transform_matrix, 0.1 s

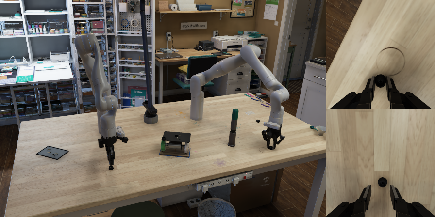R 478 -377 57, 0 0 -100, 100 0 0, 41. L 597 555 27, 1 0 -100, -85 -52 0, 23. Camera 1773 -578 891, -86 33 -39, 35 94 1
right matrix: -0.003 1.000 0.001 0.478 1.000 0.003 -0.002 -0.377 -0.002 0.001 -1.000 0.057; gripper: 0.041
left matrix: 0.520 -0.854 0.007 0.597 -0.854 -0.520 -0.003 0.555 0.006 -0.005 -1.000 0.027; gripper: 0.023

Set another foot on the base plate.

left matrix: 0.509 -0.861 0.007 0.595 -0.861 -0.509 -0.003 0.549 0.006 -0.005 -1.000 0.037; gripper: 0.000
